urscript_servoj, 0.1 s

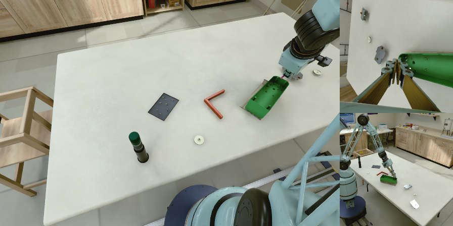R joints 20 24 135 -124 19 -117, 637 -323 144, 38 -42 -82, -49 66 -57, 1. Torso joints 7. Base. Head 2 57. Camera 50 213 664, 55 2 -84, 4 -100 0
servoj([0.3515, 0.4234, 2.3636, -2.1581, 0.3350, -2.0382])
rq_move(254)
set_torso([0.007])
set_base([0.000, 0.000, 0.0000])
set_head([0.0435, 0.9886])

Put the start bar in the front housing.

servoj([0.3444, 0.4257, 2.3724, -2.2667, 0.3009, -2.0483])
rq_move(255)
